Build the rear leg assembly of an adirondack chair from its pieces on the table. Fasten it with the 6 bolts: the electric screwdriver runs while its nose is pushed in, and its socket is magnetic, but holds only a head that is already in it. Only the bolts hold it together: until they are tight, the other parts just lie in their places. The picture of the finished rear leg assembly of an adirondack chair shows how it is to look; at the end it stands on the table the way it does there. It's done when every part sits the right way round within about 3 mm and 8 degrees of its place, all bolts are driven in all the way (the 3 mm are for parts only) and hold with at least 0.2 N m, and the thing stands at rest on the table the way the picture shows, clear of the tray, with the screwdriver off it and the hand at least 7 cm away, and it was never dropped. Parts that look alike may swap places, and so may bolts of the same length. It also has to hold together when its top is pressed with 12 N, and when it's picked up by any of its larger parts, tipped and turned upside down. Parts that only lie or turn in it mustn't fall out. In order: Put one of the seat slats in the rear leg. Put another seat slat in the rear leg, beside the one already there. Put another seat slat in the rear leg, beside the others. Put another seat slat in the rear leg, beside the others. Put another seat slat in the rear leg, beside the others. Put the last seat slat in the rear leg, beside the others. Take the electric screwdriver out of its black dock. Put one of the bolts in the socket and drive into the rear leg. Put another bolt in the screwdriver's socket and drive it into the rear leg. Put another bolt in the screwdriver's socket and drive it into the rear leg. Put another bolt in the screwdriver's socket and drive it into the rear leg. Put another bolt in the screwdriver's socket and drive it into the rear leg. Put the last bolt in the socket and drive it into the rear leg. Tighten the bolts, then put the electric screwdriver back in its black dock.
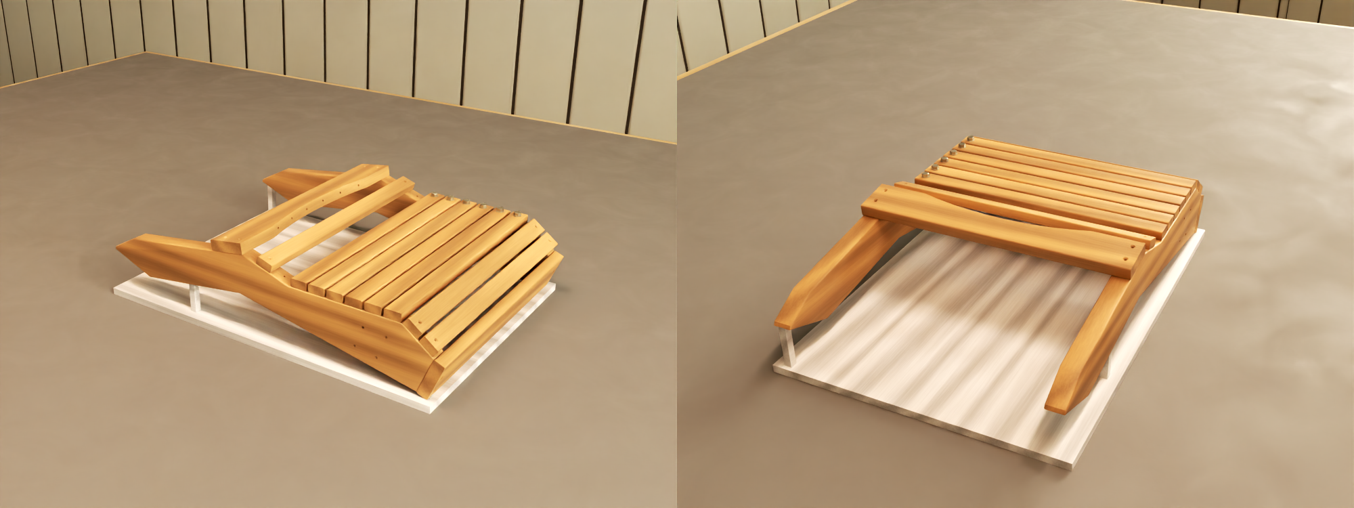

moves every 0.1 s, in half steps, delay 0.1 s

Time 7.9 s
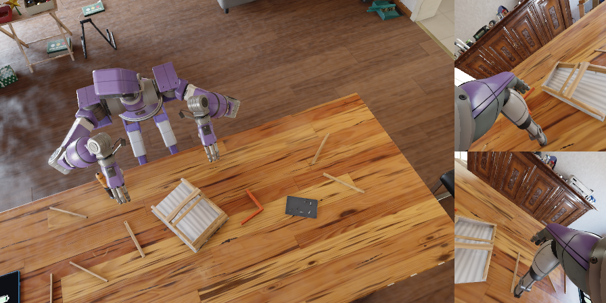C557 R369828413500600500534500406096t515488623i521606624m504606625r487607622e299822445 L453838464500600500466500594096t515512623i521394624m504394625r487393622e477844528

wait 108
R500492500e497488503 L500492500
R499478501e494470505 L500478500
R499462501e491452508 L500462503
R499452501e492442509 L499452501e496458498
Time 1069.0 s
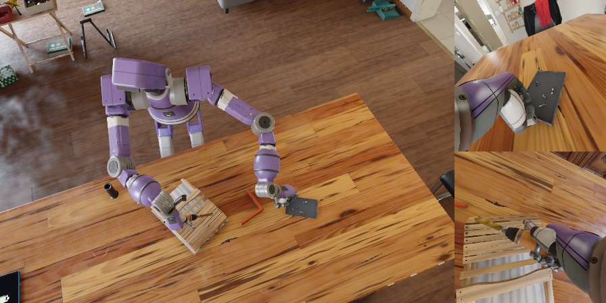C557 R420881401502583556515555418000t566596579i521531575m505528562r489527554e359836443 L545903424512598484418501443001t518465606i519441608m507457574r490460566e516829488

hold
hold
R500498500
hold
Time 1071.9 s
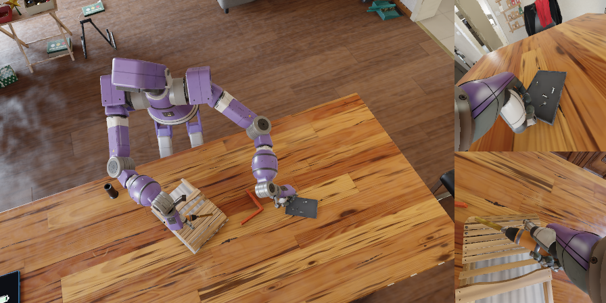C557 R420880401502583556515555418000t566596579i521531575m505528562r489527554e358836443 L545903425512598483418500443001t518465606i519441608m507457574r490460566e511840491

hold
hold
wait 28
L505502493
L512506484499496499500
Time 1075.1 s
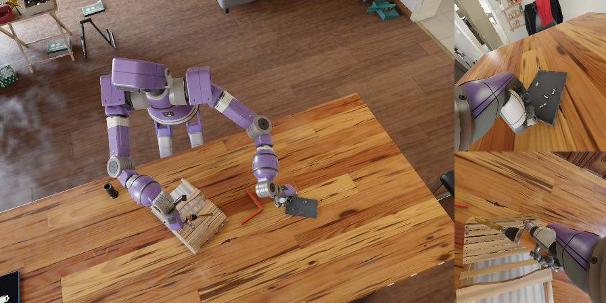C557 R421880401502583556515555418000t566596579i521531575m505528562r489527554e359836443 L546903425512598483418500442001t518465606i519441608m507457574r490460566e511840491

L514510477
L514512477500496500500
L509512484500496500500
L505514493
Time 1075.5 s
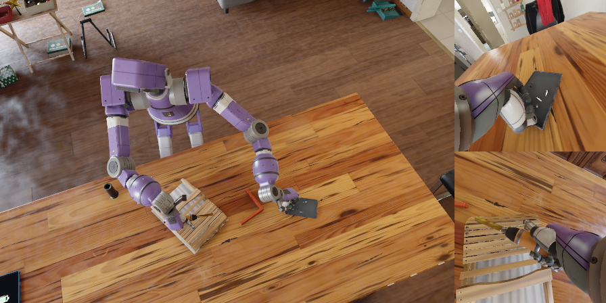C557 R420880401502583556515555418000t566596579i521531575m505528562r489527554e358836443 L548905421512598483420500440001t518465606i519441608m507457574r490460566e508841486

L500512500
hold
hold
hold
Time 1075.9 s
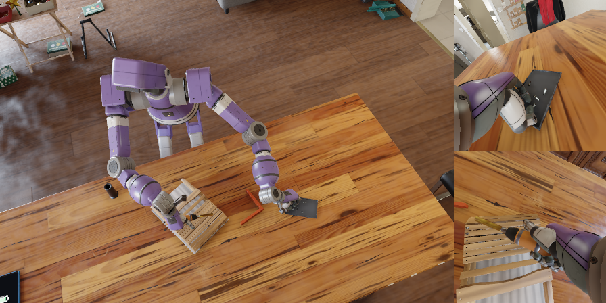C557 R421880401502583556515555418000t566596579i521531575m505528562r489527554e359836443 L548907420513598483420500440001t518465606i519441608m507457574r490460566e507842484

hold
L500500500
L501504499
L501508499
L500508500
L500506500
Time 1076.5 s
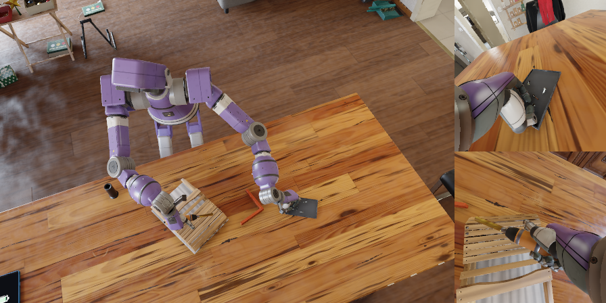C557 R421880401502583556515555418000t566596579i521531575m505528562r489527554e359836443 L549908420513598483420500440001t518465606i519441608m507457574r490460566e506842484

L500504500
L500504500
L500506500
Lt500501501
L500506500i499500501
Lt500500501i500502501
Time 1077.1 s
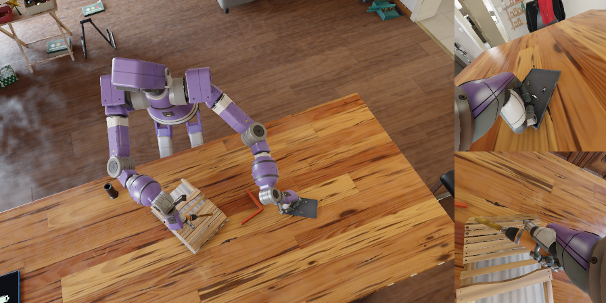C557 R420880401502583556515555418000t566596579i521531575m505528562r489527554e359836443 L549909420513598483420500440000t518464606i518442607m507457574r490460566e506842483

Lt500497501i500504501
Li500504501
Li501505500
L499506501t500498500i501505500
Lt500497500
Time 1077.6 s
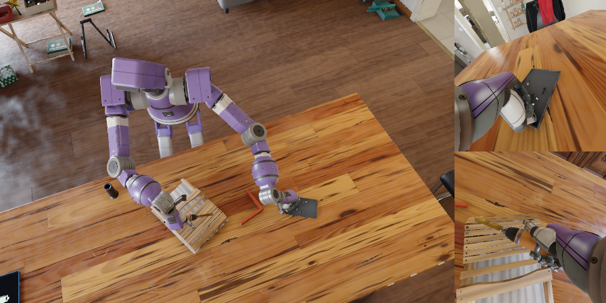C557 R420880401502583556515555418000t566596579i521531575m505528562r489527554e359836443 L549909420513598483420500440000t518461606i519447607m507457574r490460566e506842483

Lt500502500i499500500
Lt500499499i500501499m500500499r500500499e474536501
L500504500t500498498i500503498m500500497r500500497
L498496504
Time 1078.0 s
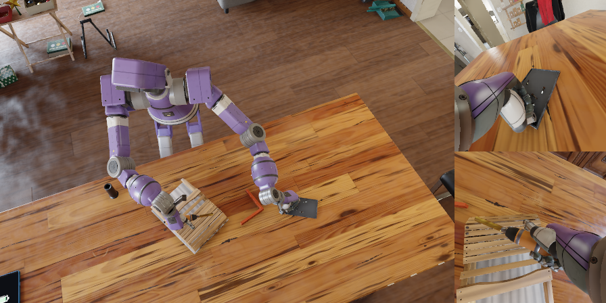C557 R421880401502583556515555418000t566596579i521531575m505528562r489527554e359836443 L549909420512598483420500440000t518461605i519448607m507457574r490460565e504845484

L500484503t500497499i501504499m500500497r500500497
L501470501m500500497r500500497
L503468500t500496499i501504498m500500497
L500480500t500495498m500500497r500500497
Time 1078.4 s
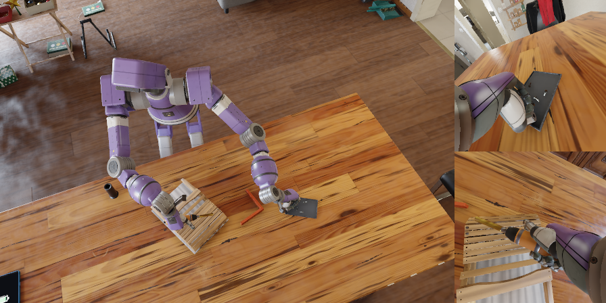C557 R421880401502583556515555418000t566596579i521531575m505528562r489527554e359836443 L549904420513598483420500440000t518461606i520449608m507456569r490459561e504846485

Lm500500497r500499497
L500500500m500500497
Lm500500497r500499497
Lm500500497r500499498
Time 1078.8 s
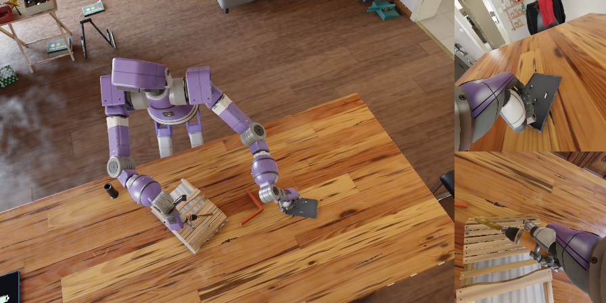C557 R421880401502583556515555418000t566596579i521531575m505528562r489527554e359836443 L549903420513598483420500440000t518461606i520448608m507456566r490459558e505845485

Lm500499498
Lm500499498r500499499
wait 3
Lt501496498
hold
hold
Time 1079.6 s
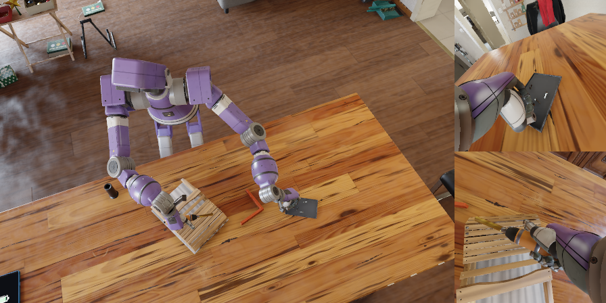C557 R421880401502583556515555418000t566596579i521531575m505528562r489527554e359836443 L549903420513598483420500440000t518461606i520448608m507455563r490457556e505845485

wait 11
L497500500
L487496498497508497500
L473492497495518494500
L458488495493526493500
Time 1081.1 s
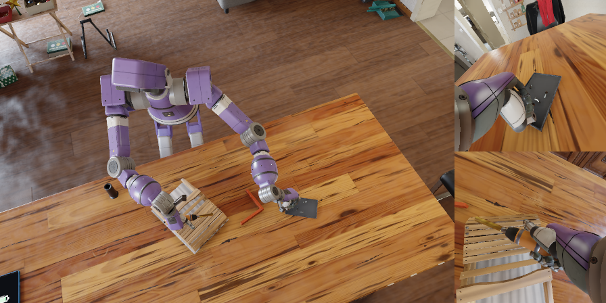C557 R421880401502583556515555418000t566596579i521531575m505528562r489527554e359836443 L548903420513598482419500441000t518461606i520448608m507455563r490457556e505846486

L447488491492532491500
L444488491491536490500
L444488491491536490500e519498539
L444486491491536490500
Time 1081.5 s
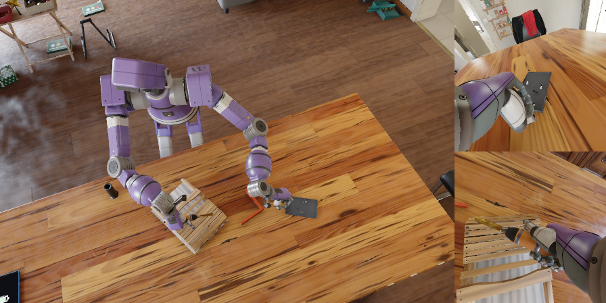C557 R420880401502583556515555418000t566596579i521531575m505528562r489527554e359836443 L538900418515595474409503460000t518461606i520448608m507455563r490457556e508848495

L444486491491536490500
L444488494491536490500
L444488494491536490500
L444486491491536492500
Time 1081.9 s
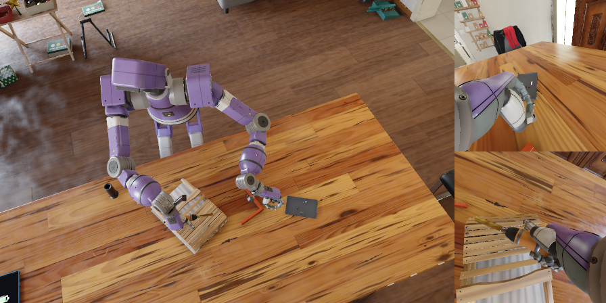C557 R421880401502583556515555418000t566596579i521531575m505528562r489527554e359836443 L525897416514592463401510487000t518461606i520448608m507455563r490457556e512847503

L444484491491536492500
L444486491491536490500e512488516
L444486491491536490500
L445488490491536490500
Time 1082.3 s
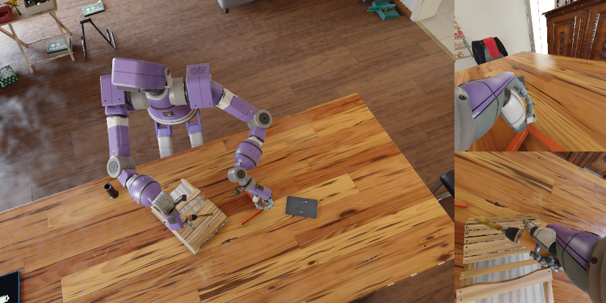C557 R421880401502583556515555418000t566596579i521531575m505528562r489527554e359836443 L514894414511589455402516509000t518461606i520448608m507455563r490457556e513846506

L447488491491536490500
L445486490489536491500
L447488491489536491500
L447488491491536490500
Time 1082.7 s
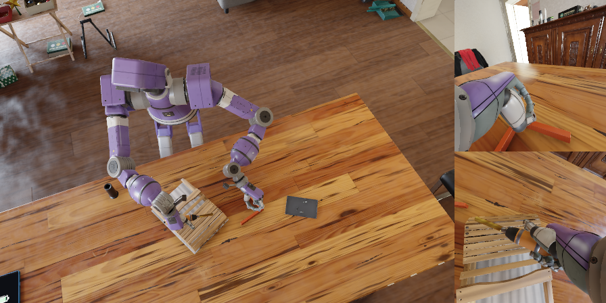C557 R421880401502583556515555418000t566596579i521531575m505528562r489527554e359836443 L503891411505585447408525532000t518461606i520448608m507455563r490457556e515844509

L445486493491536490500
L445486493491536490500e508488503
L445488493489536491500
L445486490491536492500
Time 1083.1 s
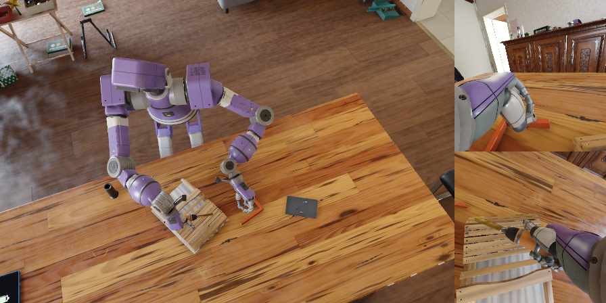C557 R421880401502583556515555418000t566596579i521531575m505528562r489527554e359836443 L491889409497581442422534552000t518461606i520448608m507455563r490457556e516843510

L445486490492536491500
L448486490491536490500
L445486490489538491500
L447486491489538491500
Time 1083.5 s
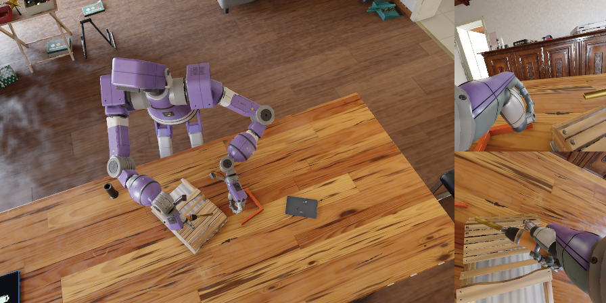C557 R421880401502583556515555418000t566596579i521531575m505528562r489527554e359836443 L480886407487578439440543567000t518461606i520448608m507455563r490457556e516842511

L448486490491536490500
L457488490492528491500
L466490492493520495500
L473492494496512498500e499500487
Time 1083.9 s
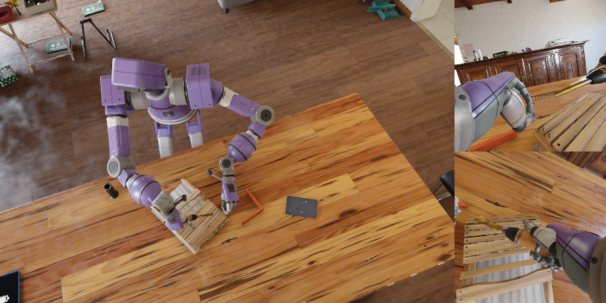C557 R420880401502583556515555418000t566596579i521531575m505528562r489527554e359836443 L468883405477575438462552577000t518461606i520448608m507455563r490457556e516842510

L478492493
L488494495
hold
hold
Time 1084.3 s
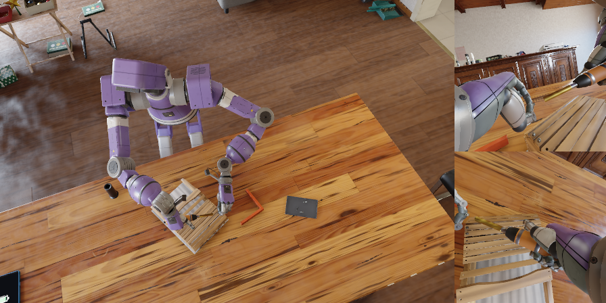C557 R420880401502583556515555418000t566596579i521531575m505528562r489527554e358836443 L464881403475574438465553577000t518461606i520448608m507455563r490457556e516843508

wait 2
L497500500t502493496i501507496m500500501
L493498498t502489494i502509494
L490496498
L489496497i502510494m500500499
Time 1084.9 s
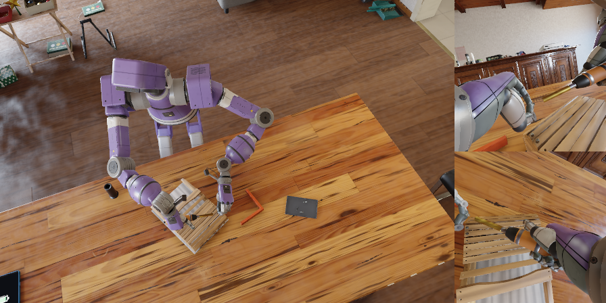C557 R420880401502583556515555418000t566596579i521531575m505528562r489527554e358836443 L463881403475574438465553577000t518461606i519449608m507455564r490457556e515843507

L490498498
hold
hold
hold
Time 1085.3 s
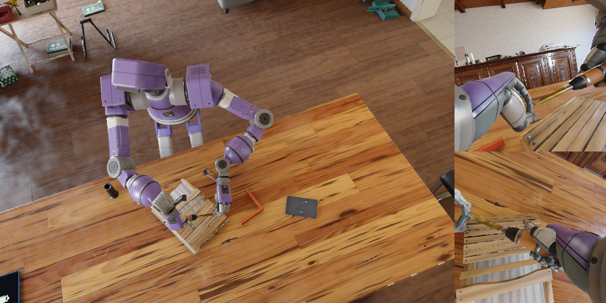C557 R420880401502583556515555418000t566596579i521531575m505528562r489527554e358836443 L462881403475574438465553577000t518461606i519449608m507455562r490457556e515844507

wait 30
L494498500
L489498499
L486498499
L490496498
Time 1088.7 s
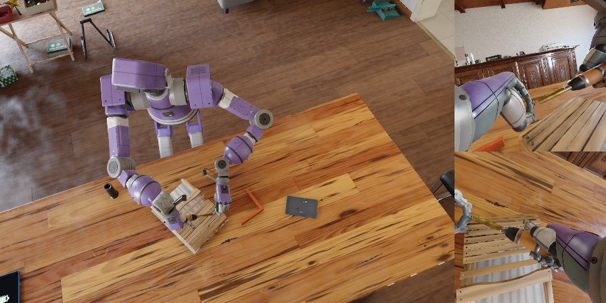C557 R421880401502583556515555418000t566596579i521531575m505528562r489527554e358836443 L461881403475574438465553577000t518461606i519449608m507455562r490457556e515844506

L493496498
L493498498
L494498500
L496498498
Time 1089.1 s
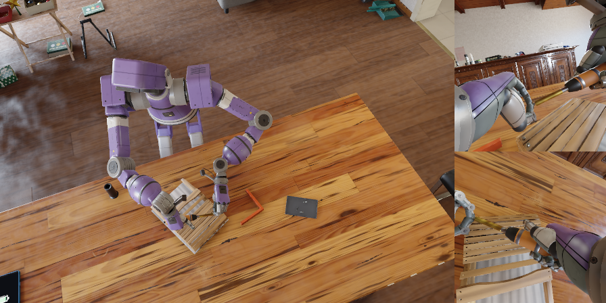C557 R421880401502583556515555418000t566596579i521531575m505528562r489527554e358836443 L459880402475574438465553577000t518461606i519449608m507455562r490457556e514845505

hold
L496500498
hold
L499498499
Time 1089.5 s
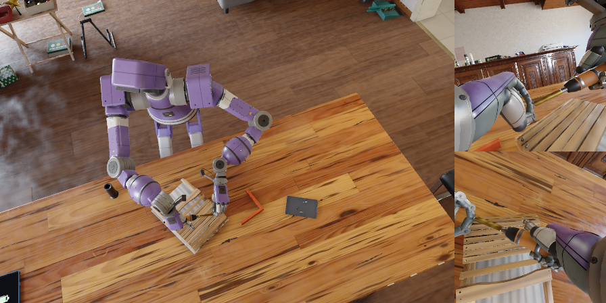C557 R420880401503583556515555418000t566596579i521531575m505528562r489527554e358836443 L459880402475574438465553577000t518461606i519449608m507455562r490457556e513846505

hold
L499498501
hold
L497500503
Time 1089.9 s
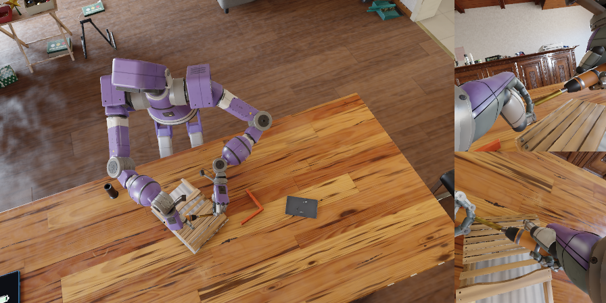C557 R420880401503583556515555418000t566596579i521531575m505528562r489527554e358836443 L459880402475574438465553577000t518461606i519449608m507455562r490457556e514846505

hold
L497502500
hold
L497500497
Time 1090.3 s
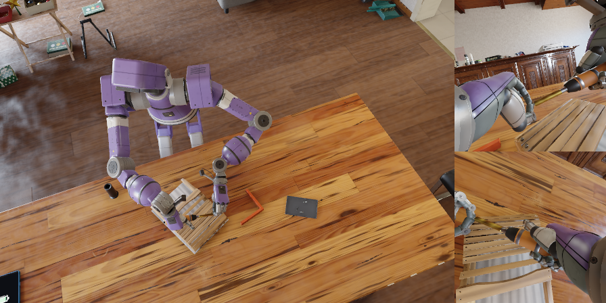C557 R420880401503583556515555418000t566596579i521531575m505528562r489527554e358836443 L459880402475574438465553577000t518461606i519449608m507455562r490457556e513846505

L497498497
L494496500
L493496501t502489493
L490496498
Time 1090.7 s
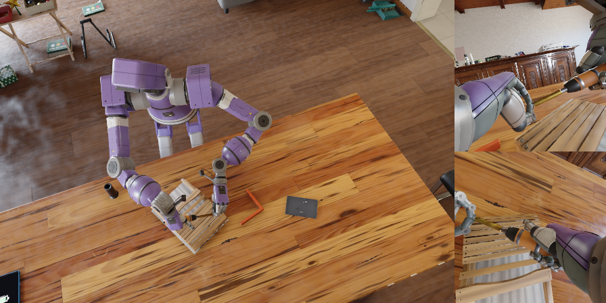C557 R420880401503583556515555418000t566596579i521531575m505528562r489527554e358836443 L458880402475574438465553577000t518461606i519449608m507455562r490457556e513846505

L489496497
R504500502 L489494497
L487494498
hold
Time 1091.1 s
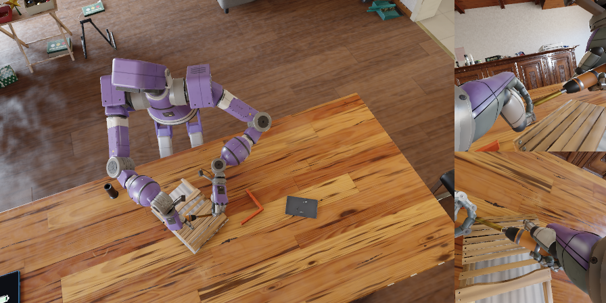C557 R420880401503583556515555418000t566596579i521531575m505528562r489527554e358836443 L458879401476575438465553577000t518461606i519449608m507455562r490457556e513846504

L489498499
hold
hold
hold
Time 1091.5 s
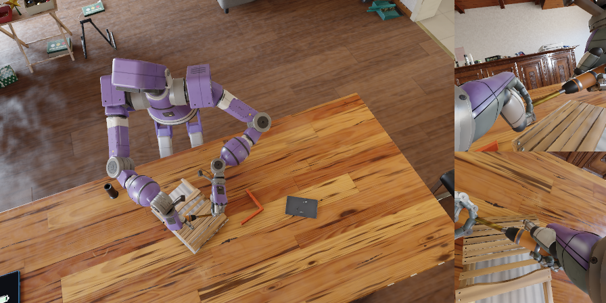C557 R420880401504583556515555418000t566596579i521531575m505528562r489527553e358837443 L457879401475575438465553577000t518461606i519449608m507455562r490457556e512847504

hold
hold
hold
hold
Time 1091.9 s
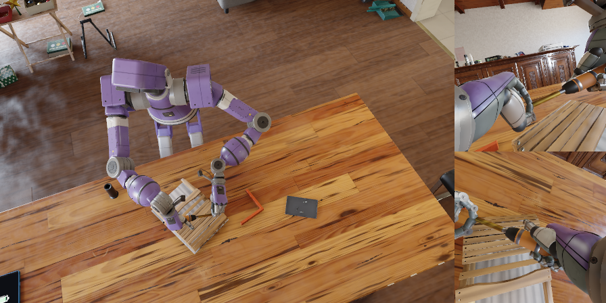C557 R420880401504583556515555418000t566596579i521531575m505528562r489527553e358837443 L457879401476575438465553577000t518461606i519449608m507455562r490457556e512847504

hold
Lt503490494i502509494m500499500
L499500501t502492495i501507495
L503502503t502493496i501506496
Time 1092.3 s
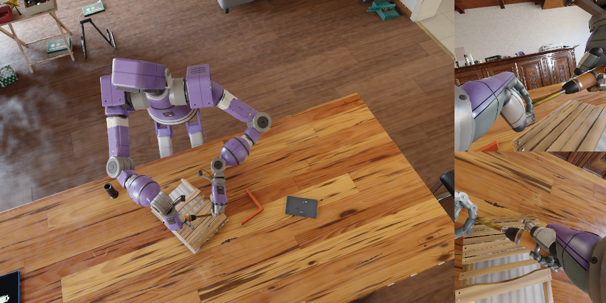C557 R420880401504583556515555418000t566596579i521531575m505528562r489527553e358837443 L457879401475575438465553577000t517461606i519449608m507455562r490457556e512847504

L507504505i501505497
L508504506t502494497i501505497
L511506506t502495497i501504497
L512506505
